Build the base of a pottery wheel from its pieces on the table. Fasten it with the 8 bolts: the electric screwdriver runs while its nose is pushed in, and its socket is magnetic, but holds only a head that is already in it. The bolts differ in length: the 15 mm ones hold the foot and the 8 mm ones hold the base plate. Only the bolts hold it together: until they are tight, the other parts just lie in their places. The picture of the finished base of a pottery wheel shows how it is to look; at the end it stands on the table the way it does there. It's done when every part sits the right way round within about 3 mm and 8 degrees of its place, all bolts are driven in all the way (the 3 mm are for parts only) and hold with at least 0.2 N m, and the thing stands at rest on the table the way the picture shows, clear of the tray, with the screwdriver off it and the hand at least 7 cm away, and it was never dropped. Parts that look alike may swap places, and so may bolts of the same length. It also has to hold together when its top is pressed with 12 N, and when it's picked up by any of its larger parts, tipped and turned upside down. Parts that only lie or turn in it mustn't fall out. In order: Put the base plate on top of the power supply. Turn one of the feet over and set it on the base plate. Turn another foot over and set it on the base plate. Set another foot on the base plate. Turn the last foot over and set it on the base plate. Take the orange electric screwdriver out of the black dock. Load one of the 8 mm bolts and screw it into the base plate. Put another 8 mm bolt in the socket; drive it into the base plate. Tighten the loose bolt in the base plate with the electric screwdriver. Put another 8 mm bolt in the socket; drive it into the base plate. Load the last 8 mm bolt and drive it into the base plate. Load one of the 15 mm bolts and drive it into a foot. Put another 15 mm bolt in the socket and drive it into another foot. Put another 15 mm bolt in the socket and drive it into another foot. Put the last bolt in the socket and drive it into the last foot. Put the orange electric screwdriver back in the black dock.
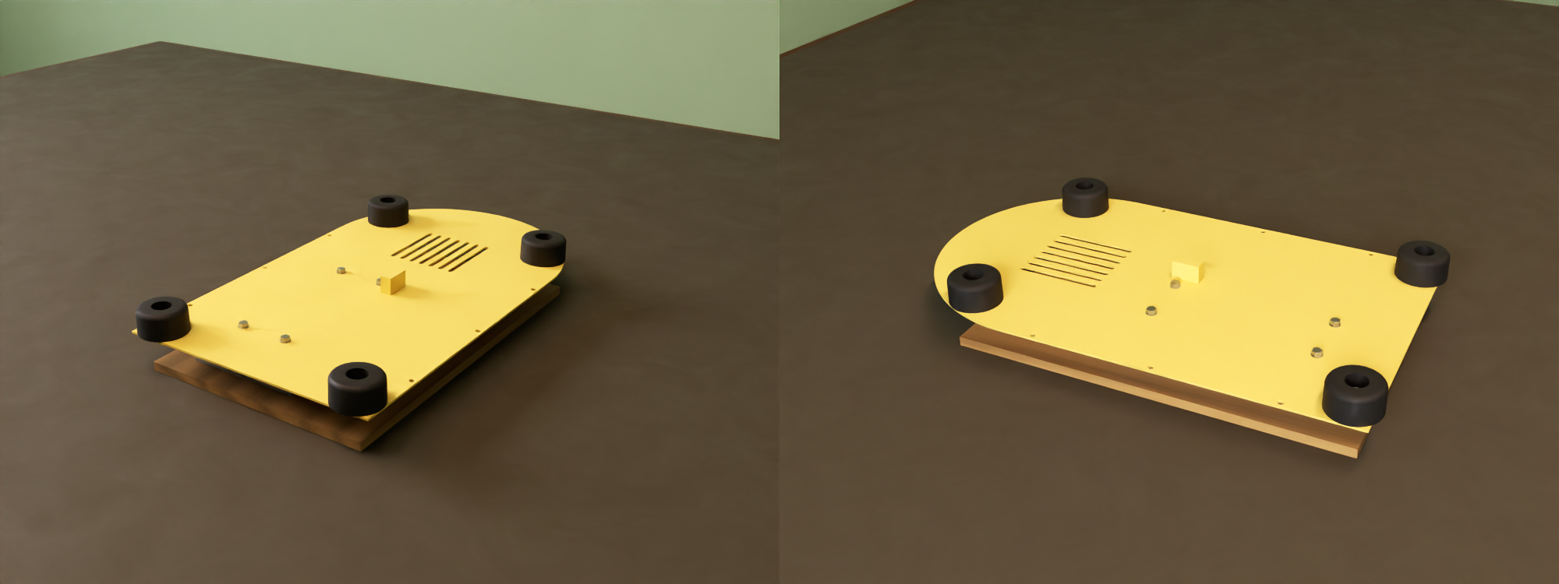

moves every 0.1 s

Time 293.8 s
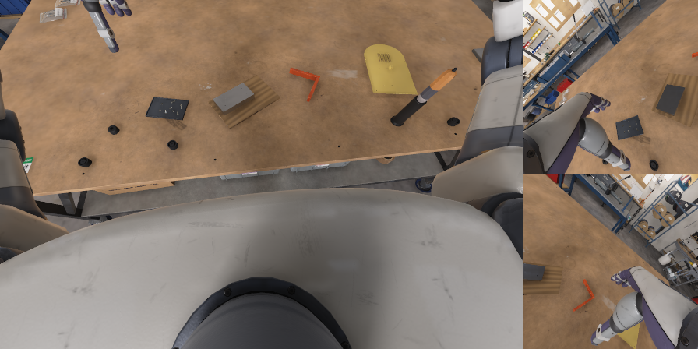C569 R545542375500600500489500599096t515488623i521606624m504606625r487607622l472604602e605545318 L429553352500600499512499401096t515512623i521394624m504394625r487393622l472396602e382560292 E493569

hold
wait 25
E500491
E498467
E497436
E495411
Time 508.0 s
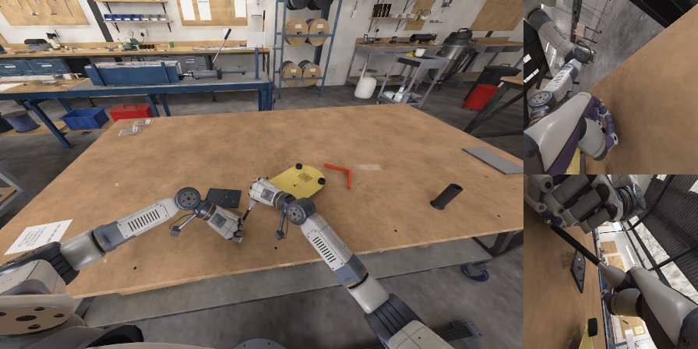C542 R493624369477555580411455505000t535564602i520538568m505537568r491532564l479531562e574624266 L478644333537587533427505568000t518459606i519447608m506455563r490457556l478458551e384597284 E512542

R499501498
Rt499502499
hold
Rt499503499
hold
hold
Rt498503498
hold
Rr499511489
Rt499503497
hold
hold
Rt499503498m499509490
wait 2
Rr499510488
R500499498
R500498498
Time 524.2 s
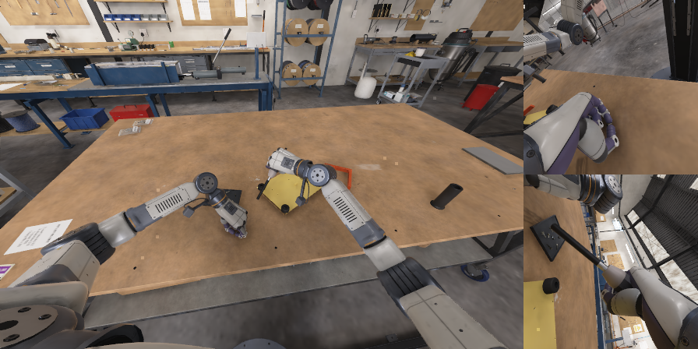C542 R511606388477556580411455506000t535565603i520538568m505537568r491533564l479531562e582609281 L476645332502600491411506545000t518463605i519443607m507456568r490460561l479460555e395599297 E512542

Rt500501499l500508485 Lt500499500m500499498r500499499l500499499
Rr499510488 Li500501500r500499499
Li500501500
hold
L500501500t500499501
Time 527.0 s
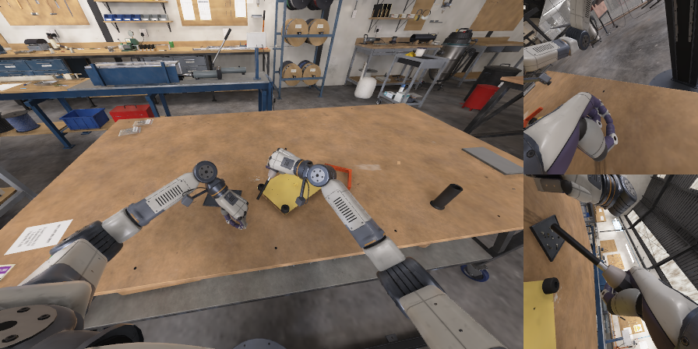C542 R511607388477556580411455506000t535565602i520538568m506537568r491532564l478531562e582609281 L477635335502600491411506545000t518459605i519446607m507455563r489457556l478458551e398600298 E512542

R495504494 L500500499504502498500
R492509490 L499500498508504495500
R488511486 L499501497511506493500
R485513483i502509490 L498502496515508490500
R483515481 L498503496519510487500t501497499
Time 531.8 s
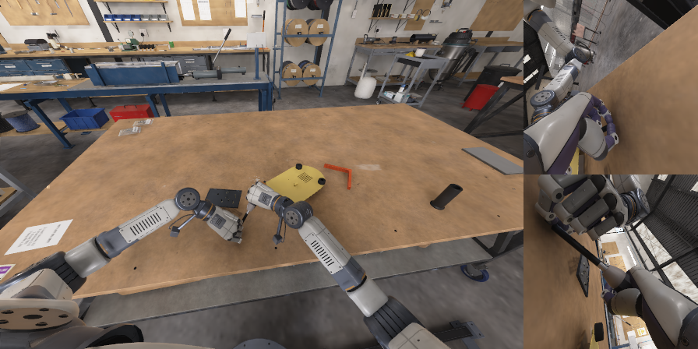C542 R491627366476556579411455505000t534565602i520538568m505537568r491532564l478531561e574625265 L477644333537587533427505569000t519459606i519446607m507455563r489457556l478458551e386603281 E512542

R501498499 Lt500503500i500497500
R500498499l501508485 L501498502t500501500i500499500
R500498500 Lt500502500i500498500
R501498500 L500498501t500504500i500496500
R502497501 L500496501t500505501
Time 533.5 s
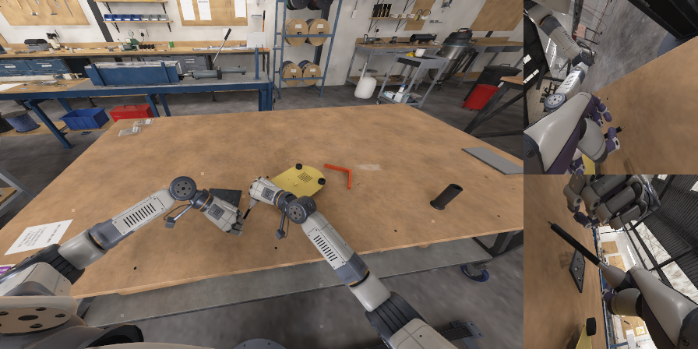C542 R494623369477556580411455505000t534565601i520538568m506537568r491532564l479531562e575623267 L478633334537587533427505569003t518466607i518439608m506457574r490459564l479460558e385599283 E512542

Ll500501501
hold
Rt499504498
hold
Rm499509490
hold
hold
Rr498510488l499508486
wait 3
Ri501509489
Rt498504497m500509490l500508485
hold
hold
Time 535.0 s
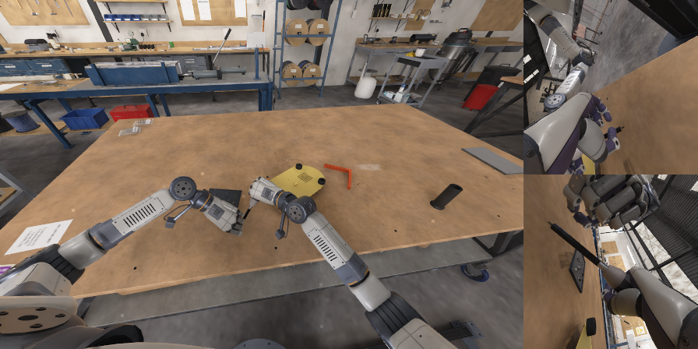C542 R494623369477556580411455505000t534566602i520538568m505537568r490532564l478531561e575623267 L478633334537587533427505569003t518466607i518439608m506457574r490459566l478461559e385599283 E512542

hold
Rr499511489
L499498501500498500500
L498497502499495499500
L495495505497490499500
Rt499504498l501508485 L493493508495484499500
Rr499510488 L490490512493479499500
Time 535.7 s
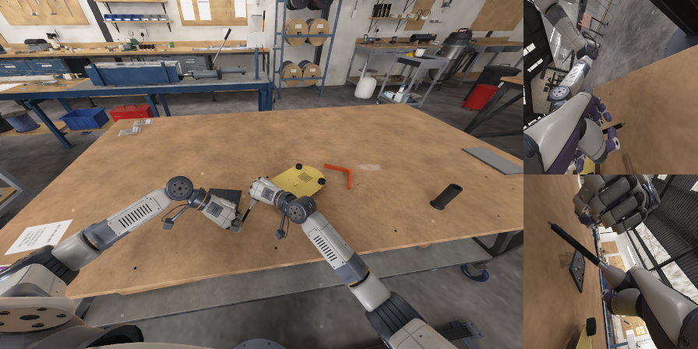C542 R494623369477556580411455505000t534565602i520538568m505537568r491533564l478531562e575623267 L476631336533588534419508558003t518466607i518439608m506457574r490459566l478461559e383598282 E512542

L489488514492476499500
R500495500 L488488515492474499500
R500490500501500499500l500508485 L488488515492473499500
R500479501502500498500t499504497 L488487516492473499500
R501470501502500498500 L488487517491472499500
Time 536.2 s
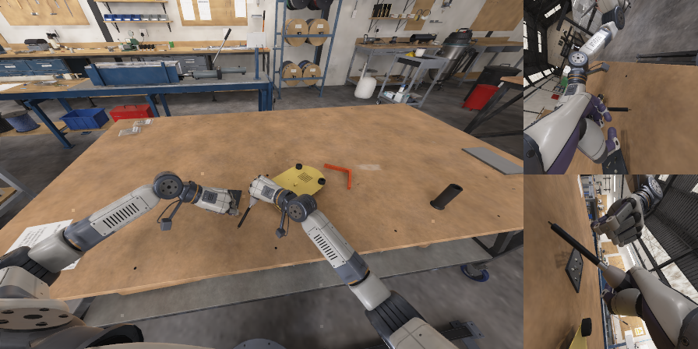C542 R494620369477555580410456505000t534565602i520538568m505537568r491532564l478531562e575623268 L470625343519593533402514516003t518466607i518439608m506457574r490459566l478461559e379593279 E512542

R504462503504499497500 L489487517491472499500
R508461506505499495500e513484518 L489487516491473499500
R514463513507499493500t499504497 L488487516492473498500
R520468519508499492500 L488488516492473499500
R527476525510499492500i502509490 L487488516492473499500
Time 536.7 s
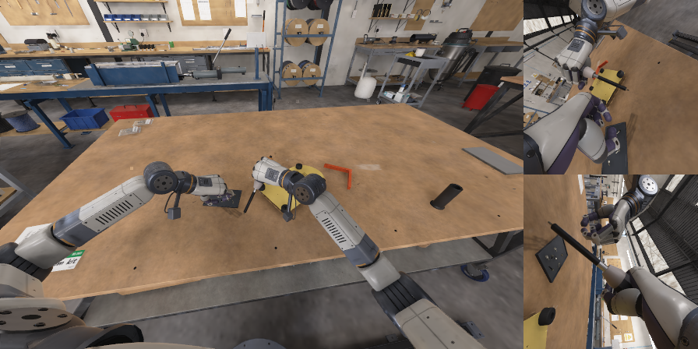C542 R499602374481548586407464499000t534565602i520538568m505537568r491532564l478531562e580614277 L463619351507597524406515468003t518466607i518439608m506457574r490459566l478461559e377590280 E512542

R533480530512498491500 L487487517491472499500
R536484532512498490500t499503498e524472514 L487487517491473499500
R537484533513498489500t500501500 L488487516491473499500
R536485533513498489500m501509490 L488488516491472499500
R536486532513498489500t499500500 L487488516492473499500
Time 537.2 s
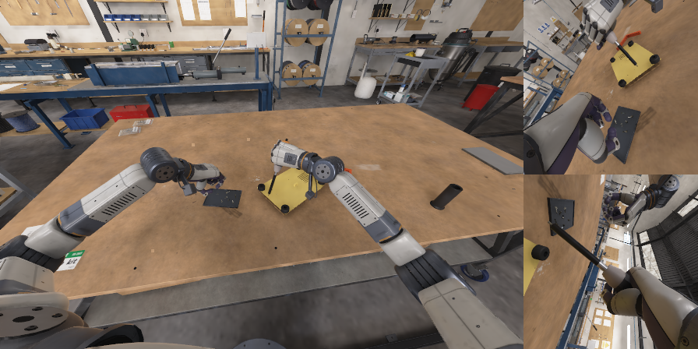C542 R516593390485531594402483490000t535565602i520538568m506537568r491532564l479531561e592601284 L457613359501599510432508427003t518466607i518439608m506457574r490459566l478461559e380590285 E512542

R536488532513499489500t499501499 L488489515492475499500
R535490530514499489500m500509490 L489490513493478499500
R530496525514498489500 L491492510495483500500
R524504519513498489500 L494494507497488500500
R515512512510499491500i501509490 L497497504498493500500
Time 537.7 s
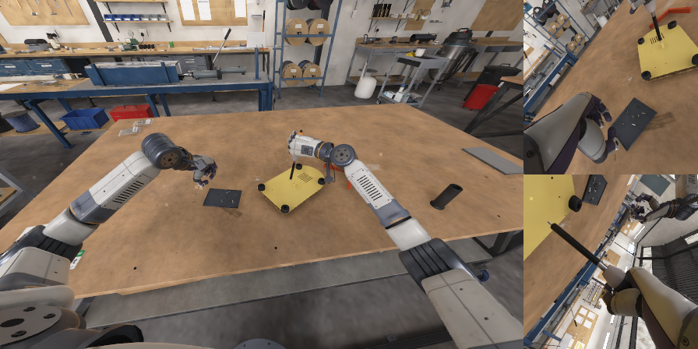C542 R531589403486513598401502486000t535564602i521538568m506537568r491532564l479531561e591597287 L452609364500600500459500409003t518466607i518439608m506457574r490459566l478461559e384591291 E512542

R508516506507499494500m499509490
R503516502504499496500
R501513500
R500506500 L500499499
Rt499502499i500509490l500508486
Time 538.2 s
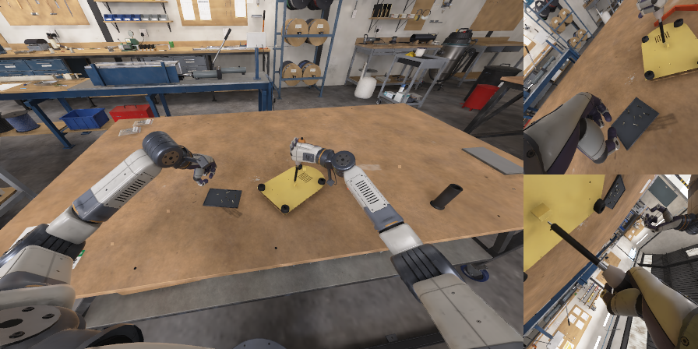C542 R534595405486504599402511485000t535564602i520538568m505537568r491532564l479531561e588601286 L451608365500600499463499407003t518466607i518439608m506457574r490459566l478461559e385591291 E512542

hold
hold
R500499500t499503499
hold
Rt499503498
Rm500509490
hold
Ri501509489l499508486
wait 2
Ri502509490
R499501499l500508486
R499503499500501500500t498503498
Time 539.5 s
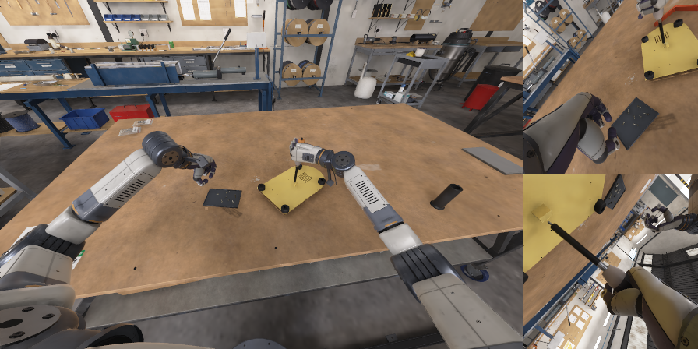C542 R534596405486505599402511485000t535565602i520538568m505537568r491532564l478531561e588601286 L451608365500600499463499407003t518466607i518439608m506457574r490459566l478461559e385591291 E512542

R499505499t499502499
R499506499t499501499
R499505499t500501500l500508485
R499504499
R500502500r500511489
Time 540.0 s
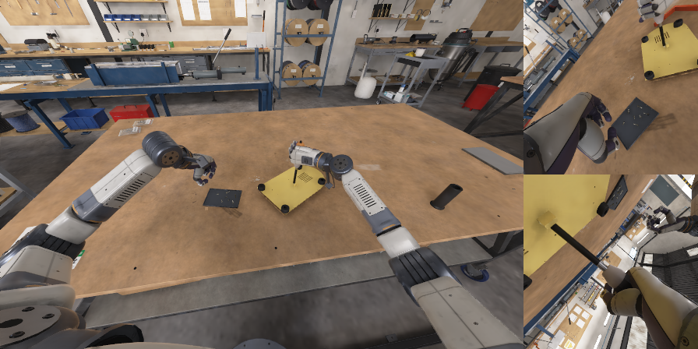C542 R534599405487504599402512486000t535564603i520538568m505537568r491532564l478531561e588602285 L451608365500600499463499407003t518466607i518439608m506457574r490459566l478461559e385591291 E512542

Ri501509490
hold
hold
Rr499510489
Rt499502498
hold
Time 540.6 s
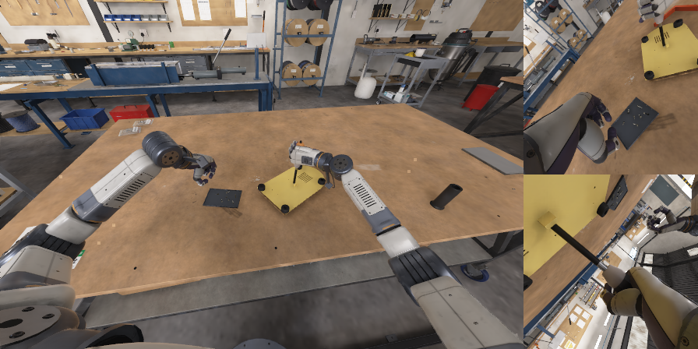C542 R534599405487505599402511486000t535565601i520538568m505537568r491532564l479531561e588602285 L451608365500600499463499407003t518466607i518439608m506457574r490459566l478461559e385591291 E512542

Rr498510489
Rt499502498
Rl501508485
Rt498503498
Ri500509490
R501501502t498503499
R501501505t499502499
R500501504
R499500501i501509490l500508485
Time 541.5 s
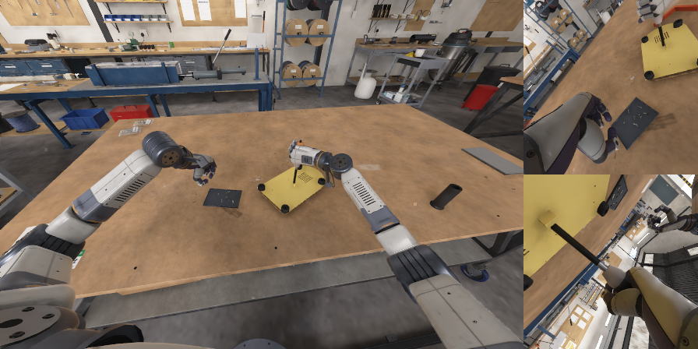C542 R534599406486506599402511486000t534565602i519538568m505537568r491532564l479531561e587602286 L451608365500600499463499407003t518466607i518439608m506457574r490459566l478461559e385591292 E512542

R500500499
R502500499
R502500501t500503499r499510488
R500501503
R499501501i502509490
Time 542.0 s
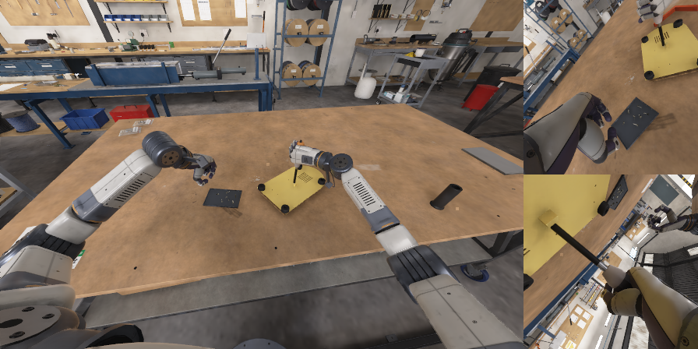C542 R534599406487505599402511486000t535565602i520538568m505537568r491532564l478531561e587602286 L451608365500600499463499407003t518466607i518439608m506457574r490459566l478461559e385591292 E512542

R499501498
hold
R500501500t499502498
Rt499501499
hold
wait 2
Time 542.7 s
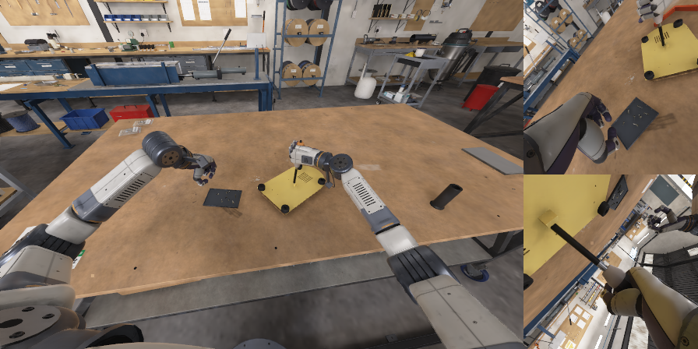C542 R534599406487505599402512486000t535564602i520538568m505537568r491533564l478531561e587602286 L451608365500600499463499407003t518466607i518439608m506457574r490459566l478461559e385591291 E512542

Ri501509490r500511489
hold
Rt499502499l500508486
hold
hold
Rt499503498
Rr499510489
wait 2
Rr498510488
hold
Rt498503498
hold
Rt498504498
R499500502t499502499
R498500502t500501500i501509490
R499500500
R501500498t500501499
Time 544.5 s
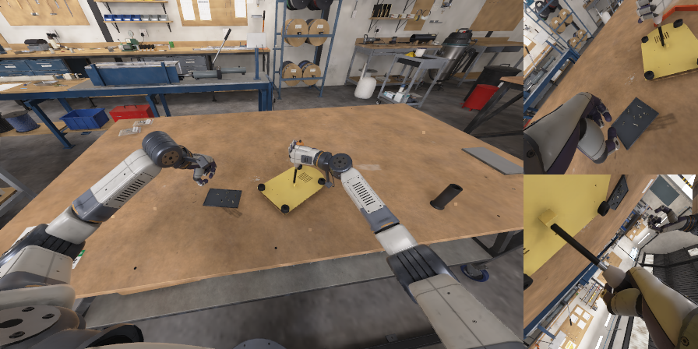C542 R534599406486505599402512486000t535564603i520538568m505537568r490532564l478531561e587602286 L451608365500600499463499407003t518466607i518439608m506457574r490459566l478461559e385591291 E512542

R502500500
R502500502t499502498
R499500502r499511489
R498500500
R499498498t499502499
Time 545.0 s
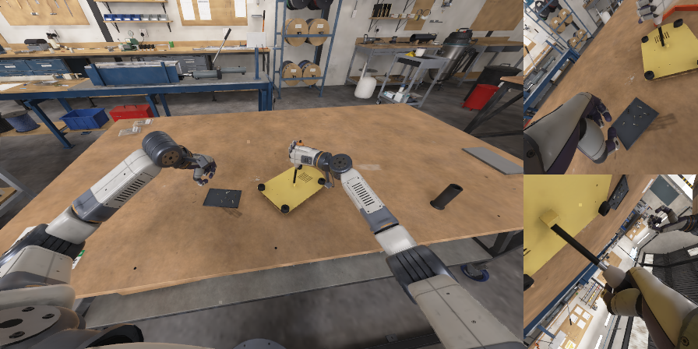C542 R534599406487505599402512486000t535564602i520538568m505537568r491533564l478531562e586602285 L451608365500600499463499407003t518466607i518439608m506457574r490459566l478461559e385591291 E512542

R502498498
R501499499t499503499
R499499501500500501500
hold
hold
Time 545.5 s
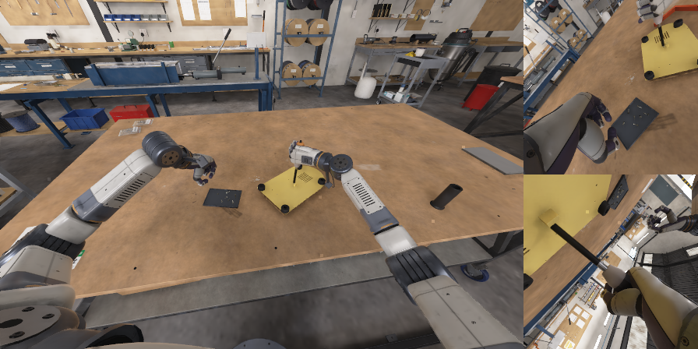C542 R534599406486504599402511486000t535565602i520538568m505537568r491533564l478531562e586602285 L451608365500600499463499407003t518466607i518439608m506457574r490459566l478461559e385591291 E512542

hold
Rt499503498
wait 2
Rt498504497
hold
Rr499510488
R500500500l500508485
R500501500
R499502500
R499503500
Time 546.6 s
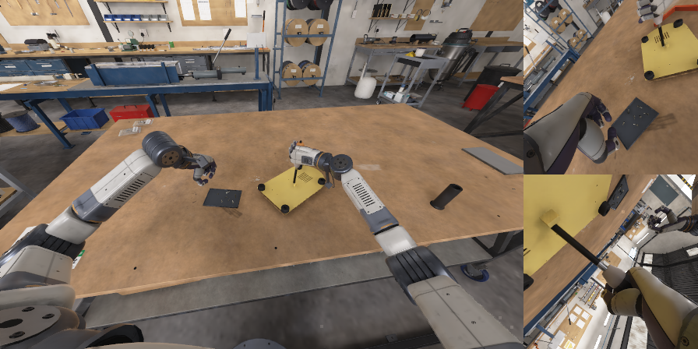C542 R534599406486504599402511486000t534565602i520538568m505537568r491532564l478531561e586602285 L451608365500600499463499407003t518466607i518439608m506457574r490459566l478461559e385591291 E512542

Rt499504498
R499501501
R499501501
hold
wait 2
Rt499504497
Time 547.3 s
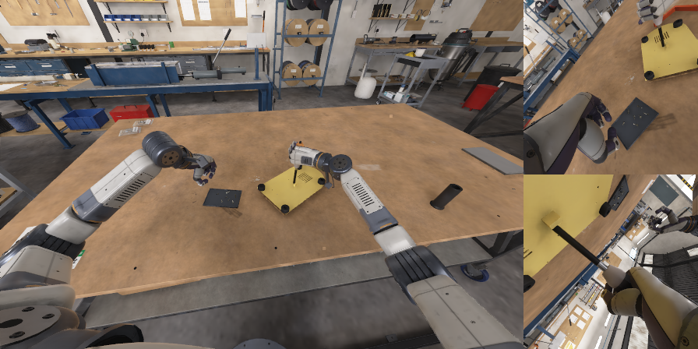C542 R534600406486505599402512486000t534565602i520538568m505537568r491533564l478531561e586602286 L451608365500600499463499407003t518466607i518439608m506457574r490459566l478461559e385591291 E512542

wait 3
Rr499511489
hold
hold
R500501500
R501502500
R502503501
R501505501
R501506501m501509490
R501507502
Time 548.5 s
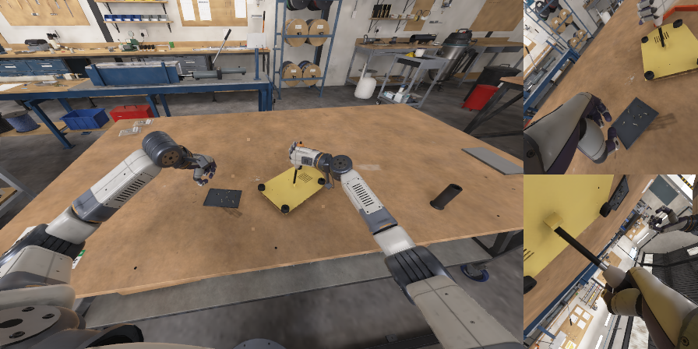C542 R534601407486505599402511486000t534565602i520538568m506537568r491533564l478531561e586603286 L451608365500600499463499407003t518466607i518439608m506457574r490459566l478461559e385591292 E512542

hold
R500505501m500509490
hold
hold
R500503500
